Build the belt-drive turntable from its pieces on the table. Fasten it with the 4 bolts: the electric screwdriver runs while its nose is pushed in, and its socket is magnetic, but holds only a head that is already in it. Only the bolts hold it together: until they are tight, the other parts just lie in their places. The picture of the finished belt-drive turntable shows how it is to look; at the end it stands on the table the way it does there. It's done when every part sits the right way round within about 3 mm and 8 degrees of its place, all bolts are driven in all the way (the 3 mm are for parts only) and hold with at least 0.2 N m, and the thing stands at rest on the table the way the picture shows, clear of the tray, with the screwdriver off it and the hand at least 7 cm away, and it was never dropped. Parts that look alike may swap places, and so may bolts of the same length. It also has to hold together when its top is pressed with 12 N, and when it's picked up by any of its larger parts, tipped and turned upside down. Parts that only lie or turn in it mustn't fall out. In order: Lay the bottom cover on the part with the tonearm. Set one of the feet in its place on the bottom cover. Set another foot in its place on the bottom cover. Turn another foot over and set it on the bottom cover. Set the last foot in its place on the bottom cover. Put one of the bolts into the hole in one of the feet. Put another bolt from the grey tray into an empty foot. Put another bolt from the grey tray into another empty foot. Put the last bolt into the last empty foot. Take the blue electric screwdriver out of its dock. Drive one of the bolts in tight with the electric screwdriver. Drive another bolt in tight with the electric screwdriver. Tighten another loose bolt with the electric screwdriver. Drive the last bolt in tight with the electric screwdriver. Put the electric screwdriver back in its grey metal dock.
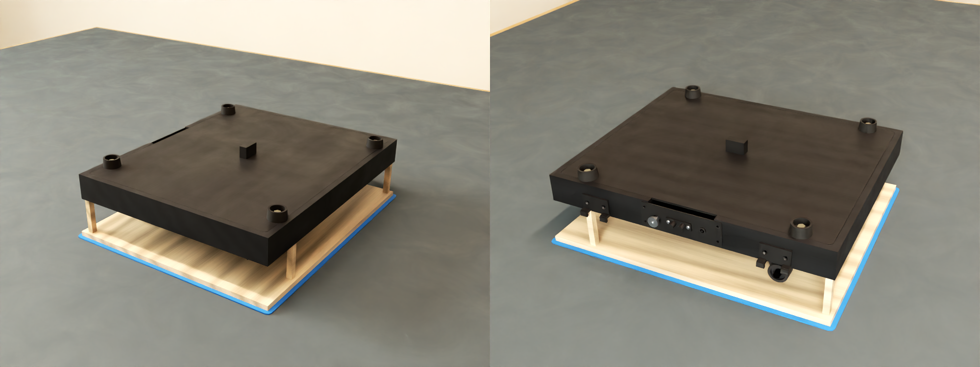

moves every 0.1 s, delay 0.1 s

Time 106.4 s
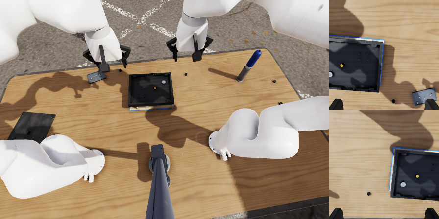C563 R521614366500600500401500486089e599561294 L446619358500600500401500485089e394558265 E491563

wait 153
E503500
E517500
E532500
E538500
hold
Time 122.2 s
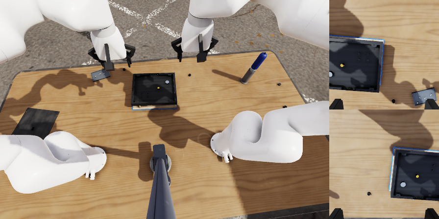C563 R526614365500600500401500489089e601561291 L450619360500600500401500489089e395558269 E494563

hold
hold
hold
hold
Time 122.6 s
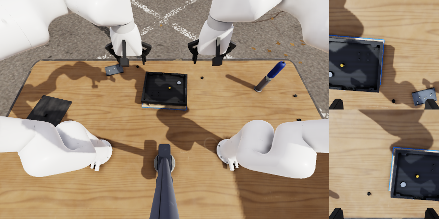C563 R541615362500600500400500500089e609562281 L465620366500600500400500499089e401559281 E500563

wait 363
R501504502500503500500 L496502500500498500500
R503509506500507500460 L490504499500494500460
R506518512500515500460 L480508499500488500460
R509526518500523500460 L471512499500482500460
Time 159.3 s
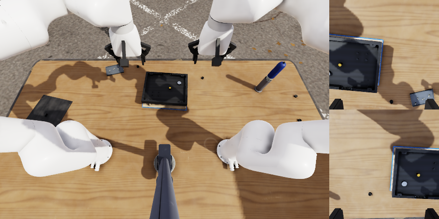C563 R542617363500600500400500505089e608562280 L464621366500600500400500496089e400559280 E500563

R512534523500530500500 L461517499500476500500
R513538526500534500460 L455518499500473500460
R514542529501537500460 L451520498500471500460
R514542528501537500465 L454520496500472500460
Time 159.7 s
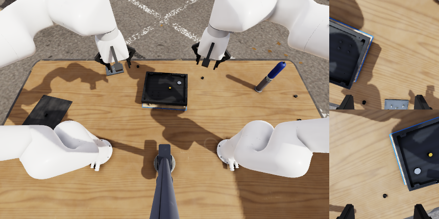C563 R547630373500600499411501546065e601559282 L448628365500600500407500462066e395561272 E500563

R514542527501537500500 L454519496500472500500
R515543528501538500500 L452520495500471500500
R513542528502536501500 L452519495500471501500
R513542529501537501500 L449520495500471501500
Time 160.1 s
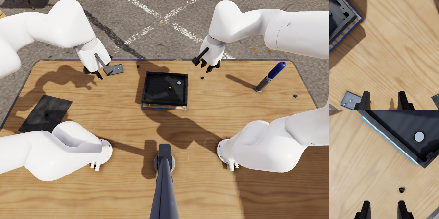C563 R552649385501600499449501586030e590557290 L427636363501600500432500427030e394565262 E500563

R513542529501537500500 L449520494501471501500
R513542530501537500500 L450521492500471500500
R512542529501535500500 L453519492500472500500
R510541527502533500500 L453519491500471501500
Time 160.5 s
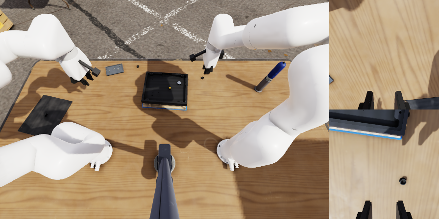C563 R558667397500600499502501600030e576558305 L406645361501600500469500405026e398567255 E500563

R508537521501526500500 L452519490500470501500
R507529514501517500500 L452518490500471501500
R503519507502509500500e487508512 L451519489500472501500
R501512501501504500500 L452522488500471500500
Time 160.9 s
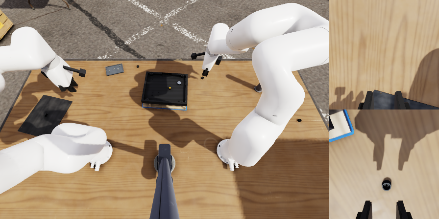C563 R562682406500600499539501592030e566564318 L385653357501600500513500401026e405566255 E500563

R500504501 L454522488501471501500
L454520487501471501500
L454520487500471501500
L454521487500471501500
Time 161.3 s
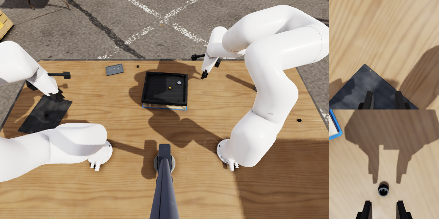C563 R563686407500600500543500590030e564565320 L364662351501600500554499416026e409562263 E500563

L455522486500472501500
L455521486500472501500
L456521488500473501500
L459521488501475501500
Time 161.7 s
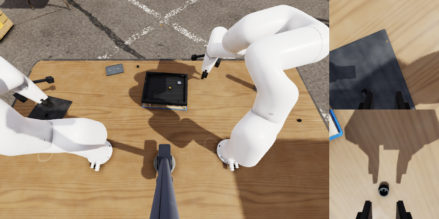C563 R562685407500600500543500591030e564565320 L345672345501600499584499446026e408558279 E500563

L467520490501480501500
L475519493500486501500
L486515497500493501500
L495510499
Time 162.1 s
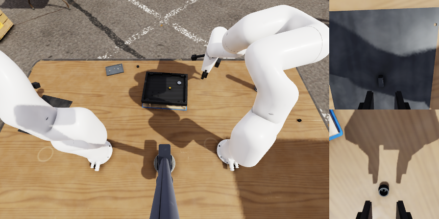C563 R562685407500600500542500591030e564565320 L330680340501600500597499475026e405558300 E500563

hold
hold
hold
hold
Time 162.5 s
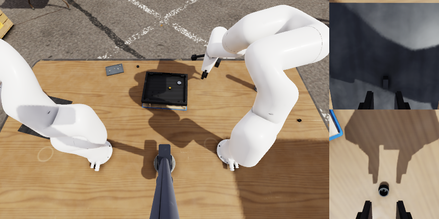C563 R562685407500600500542500591030e564565320 L329683340500600500597500476026e405559304 E500563

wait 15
L500501500
L500504500
L501507500
L502511500
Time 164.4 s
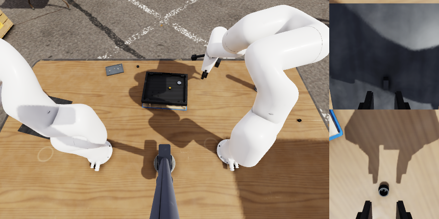C563 R562685407500600500542500591030e564565320 L329684340500600500597500476026e405559304 E500563

L502515500
L502517500
L500515499
L501513500
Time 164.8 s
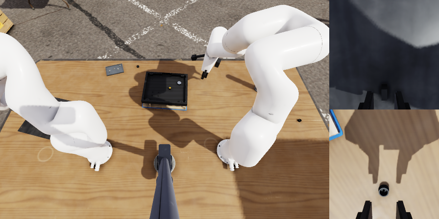C563 R562685407500600500542500591030e564565320 L330689340500600500597500476026e403561310 E500563

L501509500
L500504500
L499501500
hold
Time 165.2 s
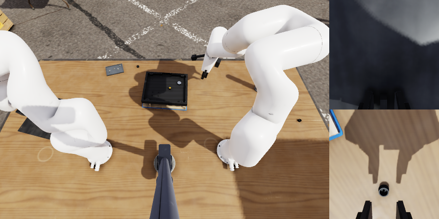C563 R562686407500600500542500591030e564565320 L330693340500600500597500476026e402563314 E500563

hold
L500500499500500500474
hold
hold
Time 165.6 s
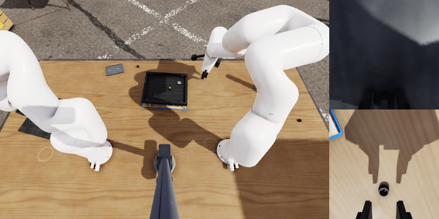C563 R562686407500600500542500591030e564565320 L330694340500600500597500476025e402563314 E500563

hold
hold
hold
hold
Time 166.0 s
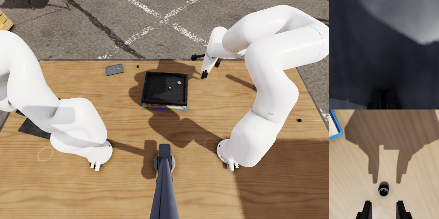C563 R562686407500600500542500591030e564565320 L330694340500600500597500476008e402563314 E500563

hold
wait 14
L500499500
L500496500
L501491501
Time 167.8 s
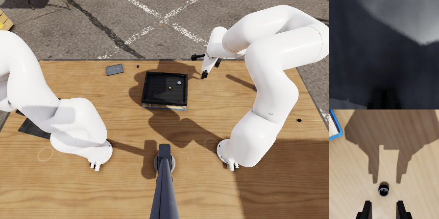C563 R562686407500600500542500591030e564565320 L330693340500600500597500476007e402563314 E500563

L506485503500501500500
L513481506500503500500
L524482509500506500500
L534485513500509500500
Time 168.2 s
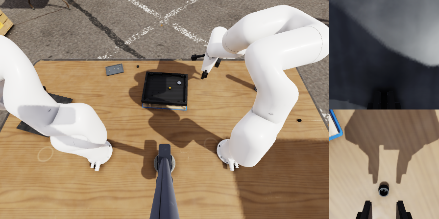C563 R562686407500600500542500591030e564565320 L334687341500600500596501473007e405560306 E500563

L541490514500510500500
L543492515500510499500
L546492515500511499500
L545492516500512500500
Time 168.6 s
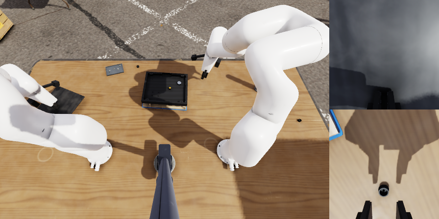C563 R562686407500600500542500591030e564565320 L352683348500600500591500459007e406557288 E500563

L545491515500511500500e500503474
L547491515500511499500
L546490514500511499500
L547491513499512499500
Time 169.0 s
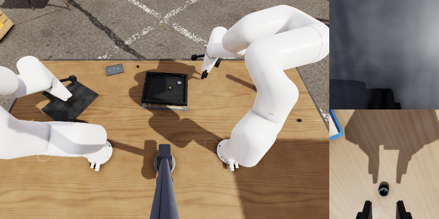C563 R562686407500600500542500591030e564565320 L371679354500600500583500444007e407558276 E500563

L546491515500511500500
L546493514500511499500
L548491514500511499500
L547490513500511499500
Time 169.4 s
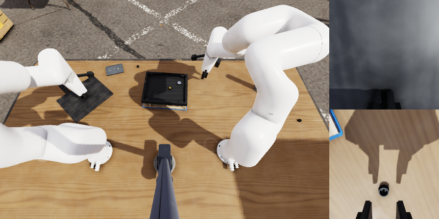C563 R562686407500600500542500591030e564565320 L392675360500600500572500431007e407559271 E500563

L547489512500511500500
L547490509500512500500
L546492510500511499500
L547494511500511499500
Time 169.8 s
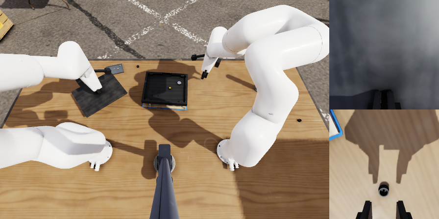C563 R562685407500600500542500591030e564565320 L412671365499600500560500420007e406559271 E500563

L546495510500511499500
L545495508500511499500
L545495508500511499500
L547496508500511500500
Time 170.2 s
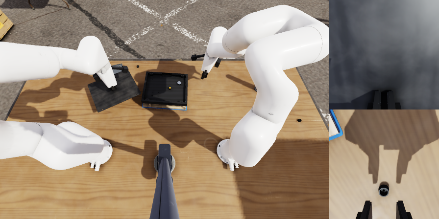C563 R562685407500600500542500591030e564565320 L432669369500600500546500411007e407558278 E500563

L546496508500511500500
L548496509500511500500
L546497508500511499500
L546498506500511499500
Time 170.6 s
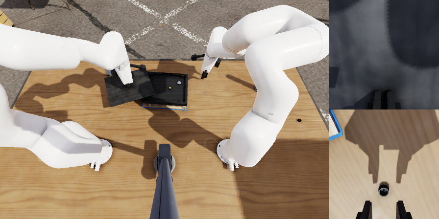C563 R562685407500600500542500591030e564565320 L453667373499600499530500405007e412557287 E500563

L547498507500511499500
L548498508500511500500
L548497507500511500500
L549496506501511500500
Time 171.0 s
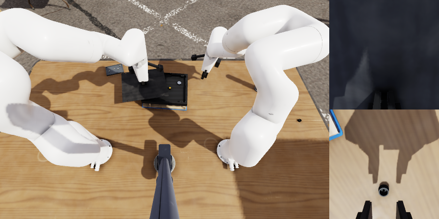C563 R562685407500600500542500591030e564565320 L473666376500600499514499401007e420557296 E500563

L547497505501511500500
L544498503500510500500
L538501503500509499500
L530504503500507499500
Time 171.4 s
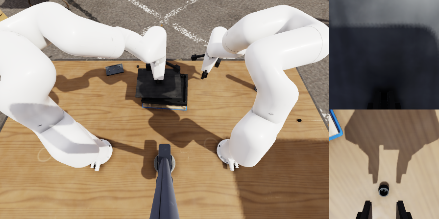C563 R562685407500600500542500591030e564565320 L493665378500600500498500400007e430559303 E500563

L517508502500504499500
L510509501
L503508501
L500506500
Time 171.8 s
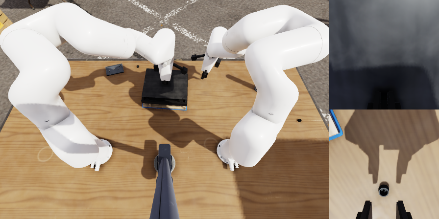C563 R562685407500600500542500591030e564565320 L500669378500600500492500400007e435561308 E500563

hold
hold
L500499501
hold
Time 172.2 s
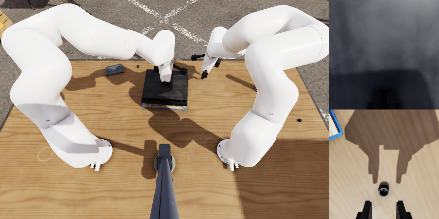C563 R562686407500600500542500591030e564565320 L500670378501600500493500400007e435562308 E500563

hold
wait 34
L501503500
L501507500501501500500
L502512500502501500500
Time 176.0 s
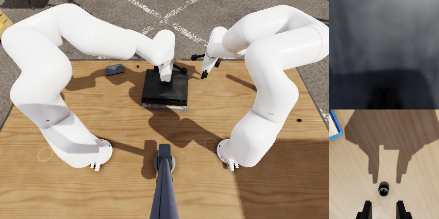C563 R562685407500600500542500591030e564565320 L500670379501600500493500400007e435562308 E500563

L502514500
L502513500
L501507501
L500503501
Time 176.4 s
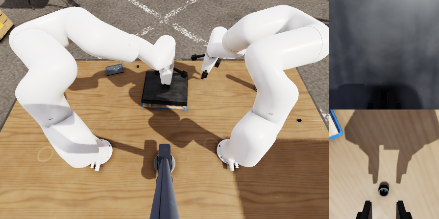C563 R562686407500600500542500591030e564565320 L501676379501600501492502400007e438563310 E500563

L499503500
L499503500
L500502500
L499502500
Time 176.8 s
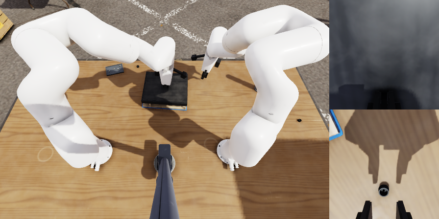C563 R562685407500600500542500591030e564565320 L501677379501600501492502400007e438563311 E500563

L498502501
L496502501
L495502501
L496502500500500501500
L498502499500500502500
L498502498
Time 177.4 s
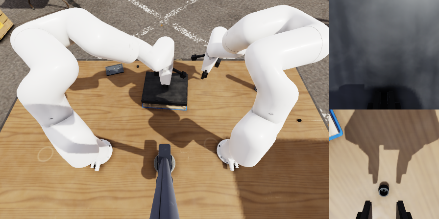C563 R562686407500600500542500591030e564565320 L500677379501600502492502400007e438563311 E500563

hold
L498501496
L499501495
L499501496
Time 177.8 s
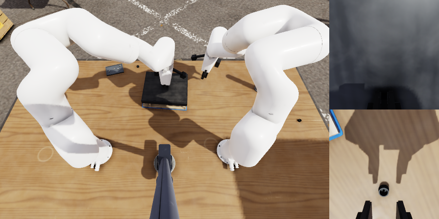C563 R562686407500600500542500591030e564565320 L500677379500600502492502400007e438563310 E500563

hold
L500502498499500501500
hold
L500502499
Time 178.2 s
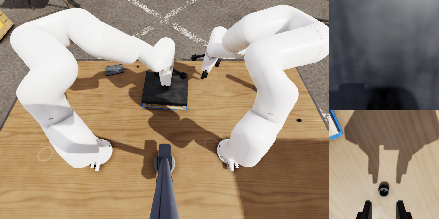C563 R562686407500600500542500591030e564565320 L500677378500600501492501400007e438563310 E500563

L500502500e505501499
hold
hold
L500502500499500500500
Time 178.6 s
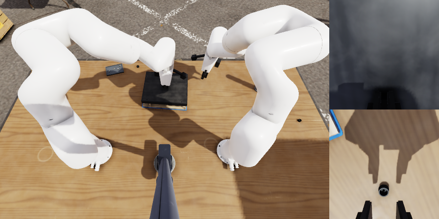C563 R562685407500600500542500591030e564565320 L500677378499600501492501400007e439563310 E500563

hold
hold
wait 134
R500501500 L500503500500500500517
R500504499
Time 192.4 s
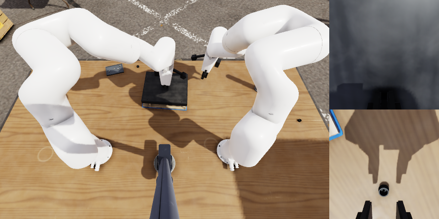C563 R562685407500600500542500591030e564565320 L500677378499600500492500400007e439563310 E500563

R500507499
R500511499
R500514500 L500500500
R499516499 L500497500
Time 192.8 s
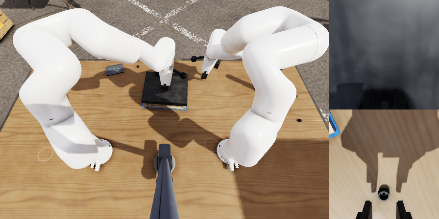C563 R563689406500600500543500591030e563566321 L500678378499600500492500400024e439563310 E500563

R500513500 L500493500
R501508501 L500486501
R500504500500500500470 L499482502500500500506
L493480507
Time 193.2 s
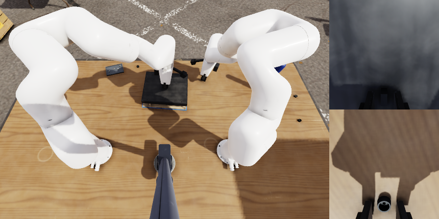C563 R563694406500600500543500590030e561568324 L500674378499600500492500400024e438563309 E500563

L486482515
L478488526500500500500
L472497532
L466501538
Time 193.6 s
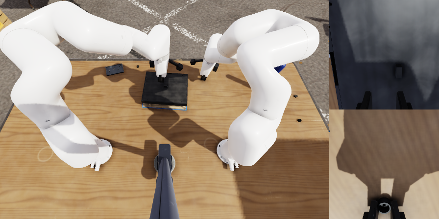C563 R562694406500600500542500591016e561569324 L493668386499600500491500400030e435562309 E500563

L464503540
L465504540
L464504539
L463506539
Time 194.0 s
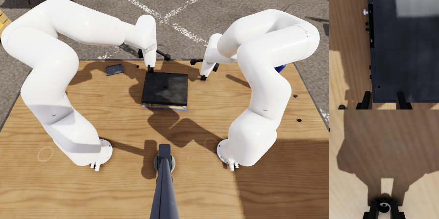C563 R562694406500600500542500591016e561568324 L476669405499600500492500400030e435565317 E500563

L463507541
L465512539
L469515537500500499500
L470521534
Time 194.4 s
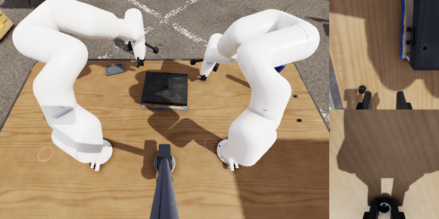C563 R562694406500600500542500591016e561568324 L463673420500600500492500400030e435569325 E500563

L473523529
L482522520
L489518513
L494513507
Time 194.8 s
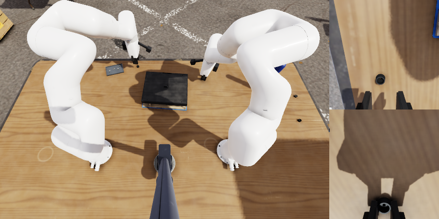C563 R562694406500600500542500591016e561568324 L452682431500600500492500400030e434576336 E500563

L499509502e504504503
L500504501
hold
hold
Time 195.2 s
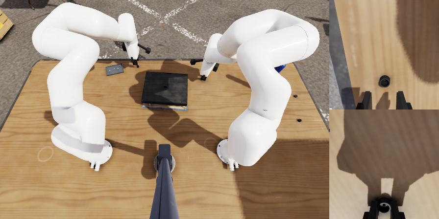C563 R562694406500600500542500591016e561569324 L451685432500600500492500400030e435578338 E500563

hold
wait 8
R500499500
R500495500
R499488500
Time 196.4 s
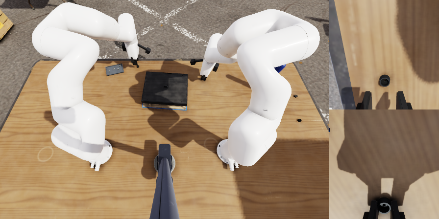C563 R562694406500600500542500591016e561568324 L451685432500600500492500400030e435578338 E500563

R493479499
R486471498
R480467496
R475466495
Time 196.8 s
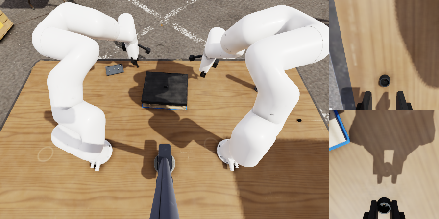C563 R558684406500600500542500591016e564565319 L451685432500600500492500400030e435578338 E500563

R467468492
R462471491
R460479490
R458484491
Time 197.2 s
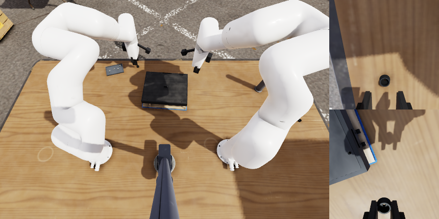C563 R544671402500600500543500590016e567561311 L451685432500600500492500400030e435578338 E500563

R463493491
R471499495
R480505496
R488508498
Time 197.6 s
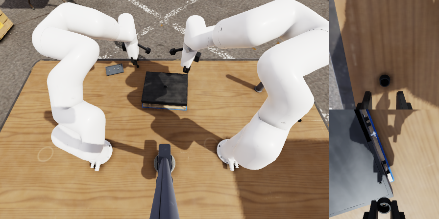C563 R529668399500600500542500591016e565561310 L451685432500600500492500400030e435578338 E500563

R496509499
R498506499
R500503501
hold
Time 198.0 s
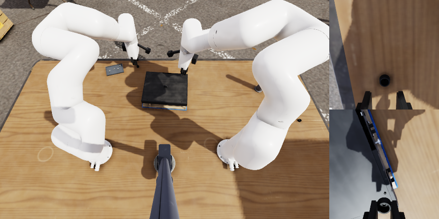C563 R527671398500600500543500591016e563562311 L451685432500600500492500400030e435578338 E500563

hold
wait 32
R500502500
R500504501
R500506500
